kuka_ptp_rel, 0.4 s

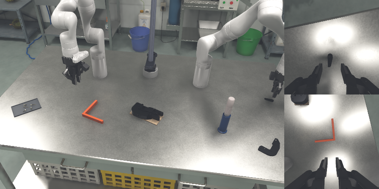R joints -2 13 -3 106 1 60 64, 431 -324 232, 1 0 -100, 92 -40 1, 21. L joints -39 45 56 111 -49 52 42, 168 736 72, 0 0 -100, 98 -19 0, 47. Camera 1390 158 978, -76 -12 -64, -15 99 0

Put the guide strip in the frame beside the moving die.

L: PTP_REL {A1 -0.82, A2 0.73, A3 -0.99, A4 0.33, A5 -1.01, A6 -1.00, A7 0.95}
L: GRIP(33.2)
